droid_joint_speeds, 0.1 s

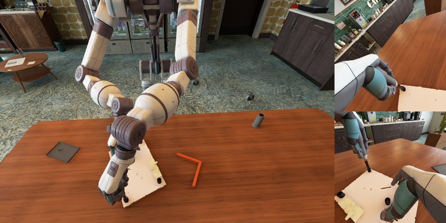R joints 32 33 -44 102 5 -73 110, 692 -151 808, 32 41 -86, 63 -77 -13, 61, tips 22 2 153, 22 113 155, 9 54 92. L joints 65 -4 -43 48 27 -60 3, 889 -132 897, 0 8 -100, -86 51 4, 16, tips 23 -38 153, 34 -81 154, 8 -69 152. Torso joints 555. Base. Camera 1112 38 1487, -73 3 -68, 5 100 -2

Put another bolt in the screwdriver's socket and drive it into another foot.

[0.01, 0.00, 0.01, 0.03, -0.01, -0.02, 0.00, 0.49, 0.000, 0.000, 0.000, 0.000, 0.000, 0.000, 0.000, 0.000, 0.000, 0.10, 0.11, -0.27, 0.08, 0.21, 0.00, 0.15, 0.98, 0.000, 0.000, 0.000, 0.000, 0.000, 0.000, 0.000, 0.000, 0.000, -0.005, 0.000, 0.000, 0.00]
